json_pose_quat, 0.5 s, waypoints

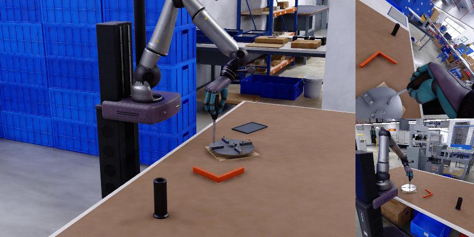R 389 -43 181, -5 -10 -99, -44 -89 11, 20, tips 16 31 124, 24 63 124, 7 67 124, -10 43 56, -22 42 50. Base. Camera 1046 -1686 682, -43 86 -29, 90 44 -1
{"arm": {"position": [0.389, -0.043, 0.181], "rotation": [0.056, 0.973, -0.225, -0.011], "gripper": 0.020, "thumb": [0.016, 0.031, 0.124], "index": [0.024, 0.063, 0.124], "middle": [0.007, 0.067, 0.124], "ring": [-0.010, 0.043, 0.056], "little": [-0.022, 0.042, 0.050]}, "base": [0.000, 0.000, 0.000]}

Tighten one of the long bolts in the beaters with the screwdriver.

{"arm": {"position": [0.390, -0.042, 0.177], "rotation": [0.057, 0.985, -0.160, -0.008], "gripper": 0.005, "thumb": [0.017, 0.058, 0.113], "index": [0.022, 0.053, 0.121], "middle": [0.005, 0.051, 0.117], "ring": [-0.010, 0.042, 0.056], "little": [-0.021, 0.042, 0.050]}}
